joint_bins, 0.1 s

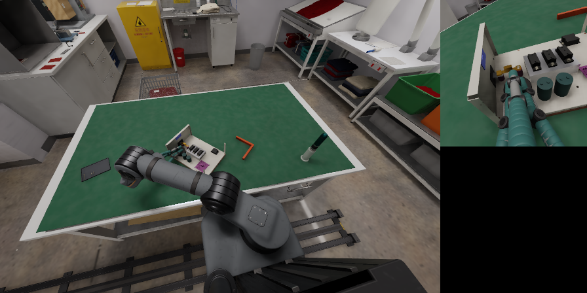R joints -48 -12 76 80 -96 93 100, 566 277 60, 66 -67 -34, -51 -73 45, 9. Torso joints 707. Base. Camera 12 153 772, 58 -13 -80, -22 -98 0

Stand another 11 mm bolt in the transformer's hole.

128 129 129 126 128 129 127 12 128 128 128 128
